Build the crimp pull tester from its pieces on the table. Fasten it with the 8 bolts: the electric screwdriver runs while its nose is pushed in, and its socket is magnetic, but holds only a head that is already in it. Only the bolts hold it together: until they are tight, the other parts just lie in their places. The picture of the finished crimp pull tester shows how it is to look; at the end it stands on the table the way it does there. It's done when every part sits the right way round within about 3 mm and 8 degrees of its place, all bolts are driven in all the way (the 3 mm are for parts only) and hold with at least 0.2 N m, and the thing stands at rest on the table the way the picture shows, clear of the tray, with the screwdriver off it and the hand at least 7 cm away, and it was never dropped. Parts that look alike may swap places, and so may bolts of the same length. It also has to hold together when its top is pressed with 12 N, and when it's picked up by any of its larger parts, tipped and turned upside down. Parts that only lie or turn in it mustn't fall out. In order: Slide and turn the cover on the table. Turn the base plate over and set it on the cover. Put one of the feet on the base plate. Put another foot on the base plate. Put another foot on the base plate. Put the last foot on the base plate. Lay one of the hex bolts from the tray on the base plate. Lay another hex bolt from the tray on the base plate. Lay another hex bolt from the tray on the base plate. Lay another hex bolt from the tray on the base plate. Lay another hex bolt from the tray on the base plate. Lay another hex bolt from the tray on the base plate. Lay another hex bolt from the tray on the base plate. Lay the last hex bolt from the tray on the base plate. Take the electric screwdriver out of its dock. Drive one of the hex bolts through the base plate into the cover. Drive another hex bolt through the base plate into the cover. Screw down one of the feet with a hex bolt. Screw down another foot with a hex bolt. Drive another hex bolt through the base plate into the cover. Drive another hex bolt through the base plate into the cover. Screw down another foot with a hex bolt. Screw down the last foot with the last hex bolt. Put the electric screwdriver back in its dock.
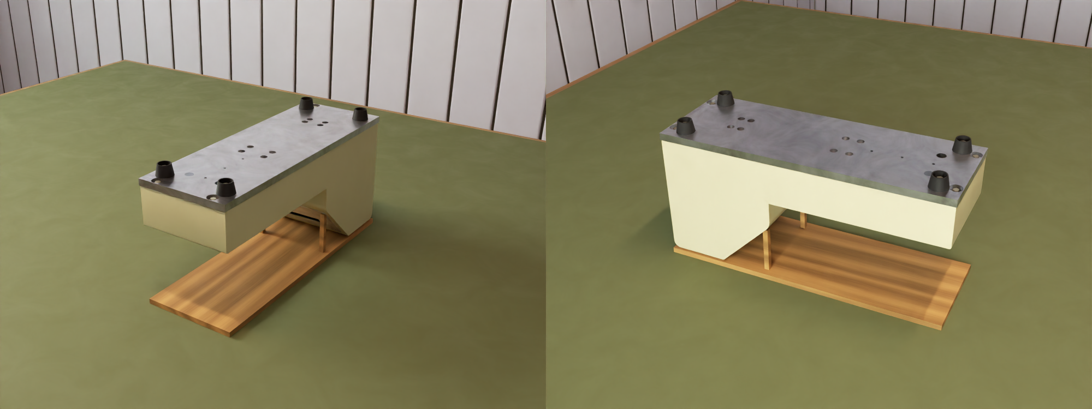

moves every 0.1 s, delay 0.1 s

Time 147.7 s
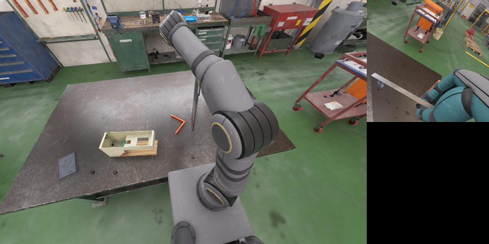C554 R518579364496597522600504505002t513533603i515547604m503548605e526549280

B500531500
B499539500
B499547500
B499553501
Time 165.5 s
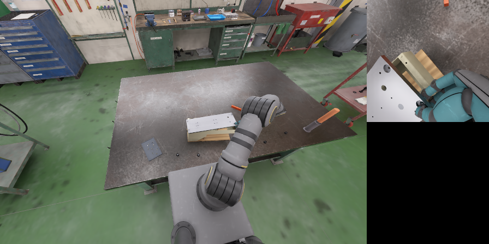C554 R581654359405532496531594512001t515535603i522549605m504548604e562577318

hold
hold
Ri499479490
Ri501479489
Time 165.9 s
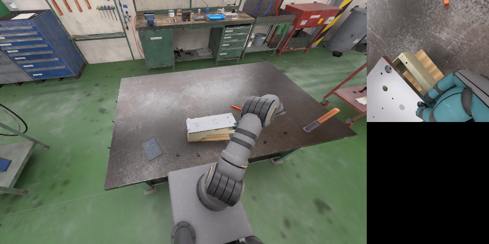C554 R581654359405532496531594512001t513535603i516549605m503548605e562577318

hold
Ri498480490
hold
hold
Ri497481491
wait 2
R502499498
R504500497500501500500
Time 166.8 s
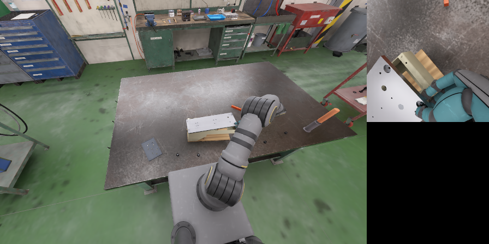C554 R581654359405532496531594512001t514535603i521549605m503548605e562577318

R506500496500502500500
R506501496500502499500t499512495i497488495m500495498
R504500497500502497500t500503499i499497499m500499499
R501499499500501495500t500499500i500501500m500501500
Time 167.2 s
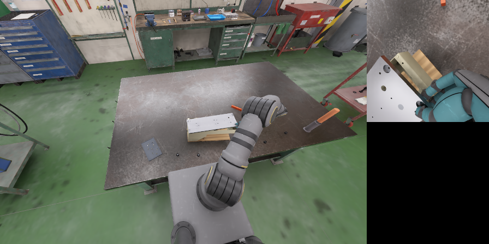C554 R583655358405532498532594511001t514535603i520549605m503548605e563577317

R499497500499501493500t500498500i501501500m500501500
R498497500499500492500t500499500i500499499m500499499
R498497500498500492500t500499500i500498499m500499499
R498497500498500492500t500496500i500501499m500502499
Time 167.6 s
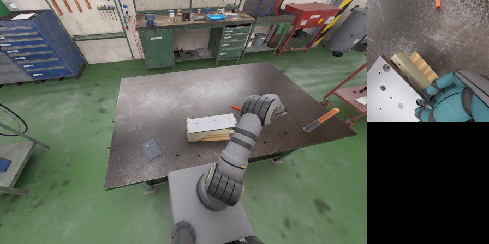C554 R583655358408538498538592510006t514534603i521553606m503551606e560574317

R498497500498501492500t499491501i499504499m500505499
R497497500498501492500t499493501i499502499
R497498499498501492500t499491501i498504499m501505499
R497498500498500492500t499493501i497502499m501504499
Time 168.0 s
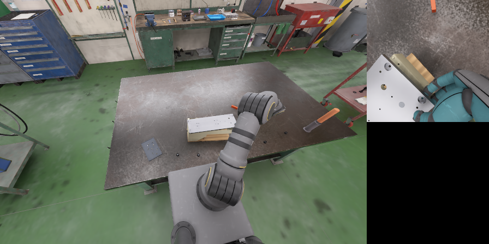C554 R582654358411546498546588508018t514527604i521558606m503557605e556571316

R497498500499500492500t499493500i497503499m501505499e485493500
R497498500499500492500t500494500i496501499m500504499
R497497500498500492500t500495500i497501499m500503499
R497498500498500492500t500494501i498501500m500503500
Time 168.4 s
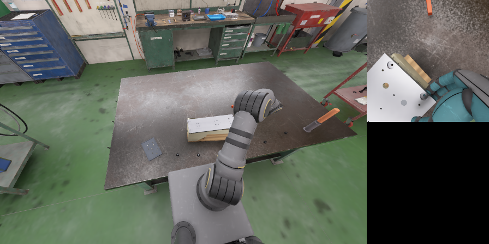C554 R581654358416554497553584506032t513520604i518565605m504565605e552569316

R497498501498500492500t500496500i499500500m500502500
R497499501498500492500t500495500i499501500m500503500
R497499501498500492500
R497499501499500492500
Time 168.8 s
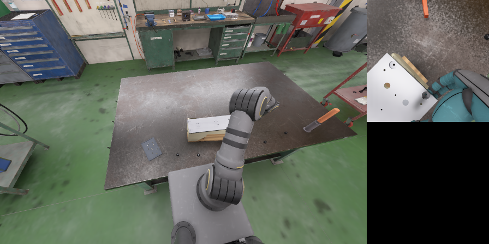C554 R580654358421562496562579504043t513514604i515569605m504570605e547566316

Rm500499500
R499499500i500496500m500498500
Ri501496500m500497500
Ri501495500
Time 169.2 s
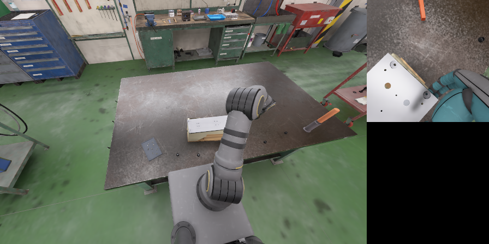C554 R580655358425566496566575504046t513512604i515570605m504570605e545565315

Ri501495500m500497500
Ri501494500m499497500
R500500500i502494500m499497500
R502501501m500497500
R504502501
R506502500i501495500
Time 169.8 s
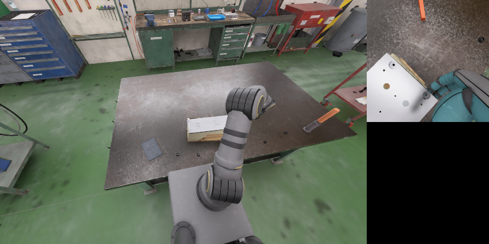C554 R580655358425566496566575504043t513512604i518567605m503567605e545565315

R506502500m500498500
R506502499
R505502500i500497500
R504502500
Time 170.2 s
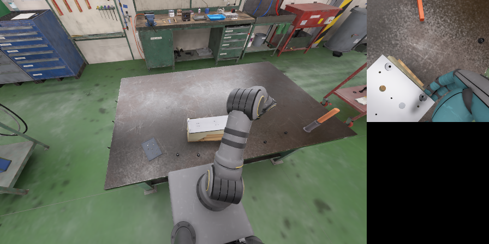C554 R582656358425566496566575504040t513512604i519565605m503565605e547567316

R503502500i499499500m500501500
R503503500i499500500
R504504500i499502500
R505505500i499503500m500502500
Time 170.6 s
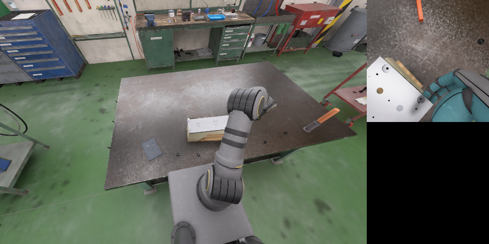C553 R582655359425566496566575503039t513512604i518562605m503564605e546565317

R507504500499500500500t500501500m500503501
R510503500499500501500i500506501
R515500501499500505500t500505500i500501500m500496500
R522498502499500510500t500507499i500494499m500497499
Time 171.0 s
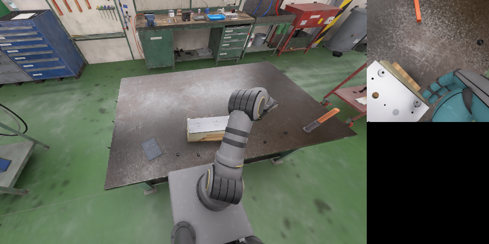C554 R585658358425566495565576503041t513513604i517566606m503567606e549569318

R526497502500500514500t501514498i500489498m500495499
R525497501500500514500t502522494i500483496m500493498
R519497500500500511500t502525492i500483496m500490498
R510498500500500507500t502520493i500486496m500490498
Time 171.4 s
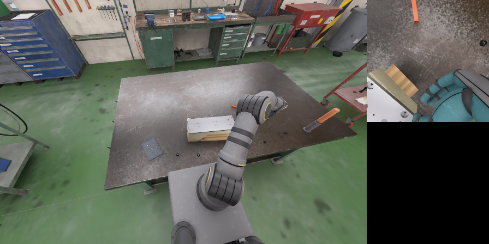C554 R593657359416553495553585503008t514534600i517550602m503558604e560578319

Rt501509497i500494499
Rt498481506i500512504m500504502
hold
hold
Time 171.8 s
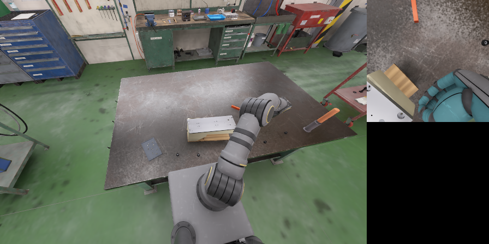C554 R594656359414551495551586503015t513528603i518555605m503557604e562579319

hold
hold
hold
hold
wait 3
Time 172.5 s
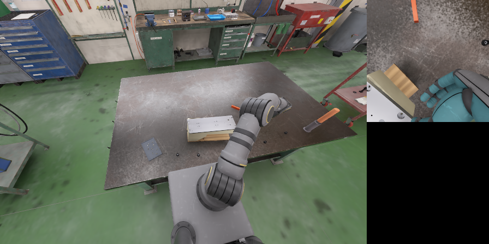C554 R594656359414551495551586503026t512520604i518559606m503559605e562579319

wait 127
Ri500501500
Rt500495501i499507501m500494497
Rt500484502i498518502m501485485
Rt500478501i496525500m501478468
Rt501477499i496523497m501483465
Rt500482497m501493473
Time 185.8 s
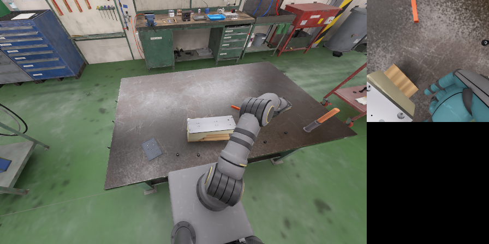C554 R594656359414551495551586503047t512500606i514582606m504537577e562579319

hold
Rt500495498m501501494
Rm500500498
hold
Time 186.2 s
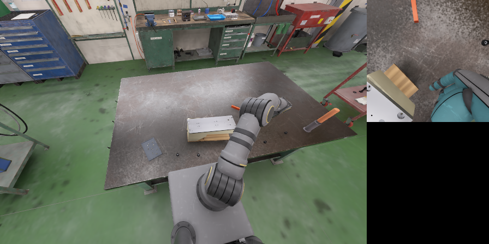C554 R594656359414551495551586503060t513490603i513588604m505537563e562579319

Rt500499500
hold
hold
hold
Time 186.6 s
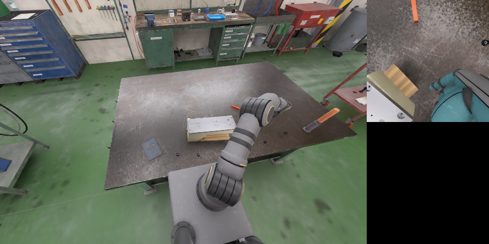C554 R594656359414551495551586503061t513489603i513588604m505536563e562579319

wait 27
R500497500
R500487500
R498476501500499500500t500501500i500499500
R493469502500495500500
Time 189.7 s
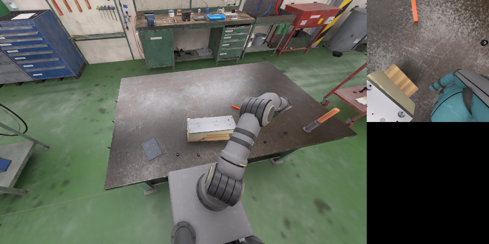C554 R594655359414551495551586503061t513489603i513588604m505536563e562579319

R486470502500489500500t500502501i500498501
R479479502500483500500i500501500
R475489502500479500500t500503501i499500500
R472496503500477500500i500499500
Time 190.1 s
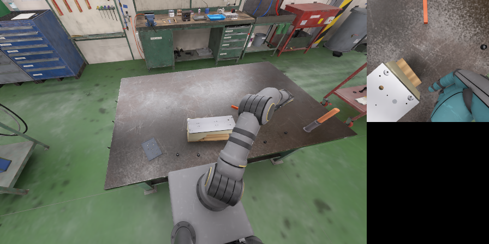C554 R590646359415551484550586509057t513491604i513586605m505536563e559574318

R471500503500476500500t500504501i500497501
R470501503500476500500t500506501i500496501m500500499
R469501502500476500500t500510502i500492502m500500497
R469502503499476500500t500511502i500490502
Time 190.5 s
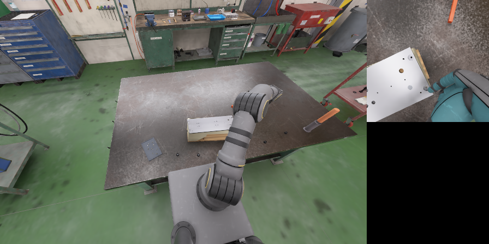C554 R581646359423551463546586522051t513496605i513582606m505536562e554573319

R468502503499476500500t500506501i500495501m500500497
R469502503500476500500t500505500i500496500m500500497
R469502503500476500500t500500499i500501500
R469502503500476500500t500502500i500498500m500500497
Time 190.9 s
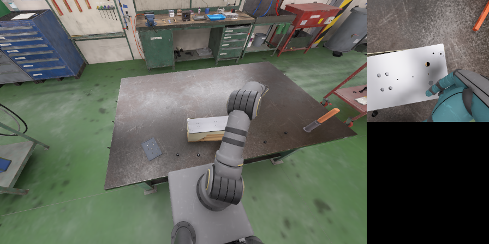C554 R570646359438551441537586535038t513505606i513574607m505537558e547571320

R468503503500476500500t500499500i500501500
R468502503500476500500t500503500i500496500m500500497
R468502504500476500500t500499500i500501500
R469501503500476500500t500503500i500498500m500500498
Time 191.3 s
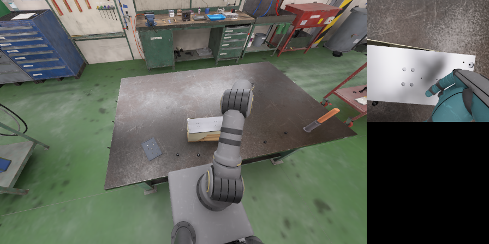C554 R562647360453551428528586543036t513506606i513573607m505537555e543570320

R469501503500477500500t500499500i500501500m500501498
R468500502500477500500t500503500i500497500
R468500501500477500500t500499500i500501500
R468501501500476500500t500502500i500498500
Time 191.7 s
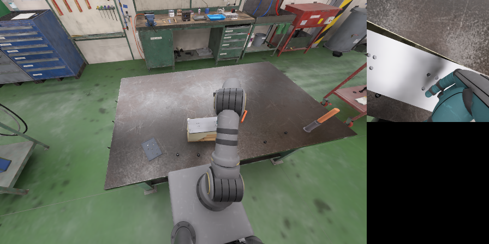C554 R552648360474551418516586549035t513507606i513572607m505538553e537569320

R469501501500476500500t500499499i500502499e479499499
R469502501499476500500t500502500i500498500
R469502500499476500500t500499499i500502499
R469502500499476501500t500503500i500497500
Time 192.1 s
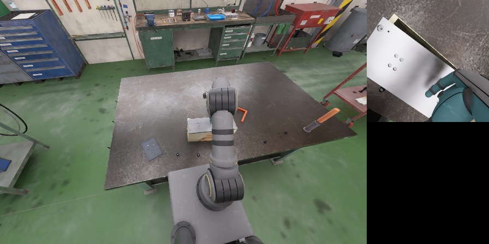C553 R541646361499551414501586551035t513508606i513572607m505538553e528567320

R469501500500476501500t500500499i500500499
R468501500500477500500t500504499i500495499
R468501500500477500500t500502499i500498499
R467501501500477500500t500507499i500493499
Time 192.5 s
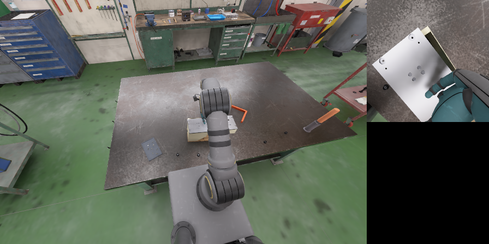C553 R533647361519551416489586550031t513510605i513569606m505538553e524566319

R467501501500476500500t500507499i500493499
R468502500500476500500t500511499i501490499
R468502499500476500500
R469503499500476500500t501510499i501492499
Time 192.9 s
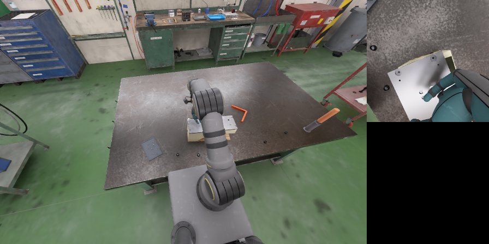C553 R523647362541551424476586545018t513519604i513561605m505538553e518566318

R469503499500476500500t500505499i500495499
R469503499500477500500t500507499i500493499
R469503498500477501500t499495501i499503501m500499509
R473506498500479500500
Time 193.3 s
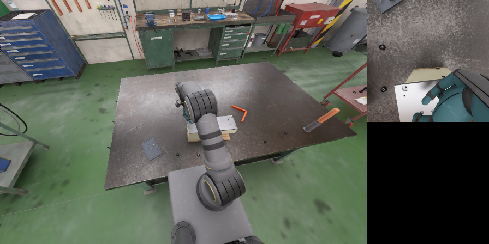C553 R512648362562551440464586536007t513526603i514553604m505537554e512567316

R478510498500482500500
R487515499500489500500t500497501
R495517499
R500513499m500500501
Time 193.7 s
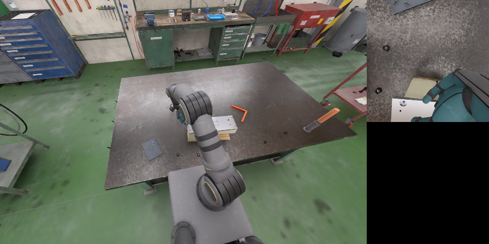C553 R507653362570551450459586529015t513520604i513559605m505536562e509569316

R501507500
R501502500
hold
hold
hold
